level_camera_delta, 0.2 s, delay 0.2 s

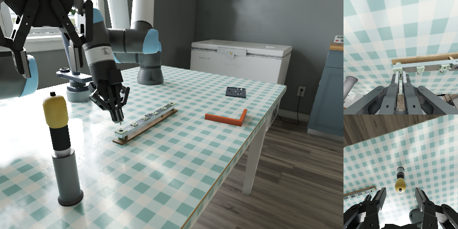R -176 66 345, 0 100 1, -75 0 -67, 63. L -152 266 621, 29 91 -29, 66 3 75, 6. Camera 342, 1 39 92, 100 -3 0

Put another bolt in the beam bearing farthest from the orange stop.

R500500500500500500500 L501507501500500500495
